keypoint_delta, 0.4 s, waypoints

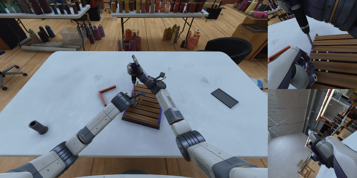R -51 399 491, -94 -27 -19, -13 -24 96, 0, tips 66 96 78, 21 39 80, 5 38 77, -11 36 73, -29 45 71. L -1 595 401, 34 94 8, 24 0 -97, 0, tips 18 -41 106, 20 -52 107, 7 -45 62, -10 -43 56, -22 -42 51. Base. Head 0 49. Camera 649, 0 76 65, 100 0 0

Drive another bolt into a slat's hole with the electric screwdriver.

R498507498500499500500499501t498500502i500499495m500501493r500502494l500500499 L500500501499500499499500499t501495497i500505498m500500500r500500500l500500500 B500501500 E501500
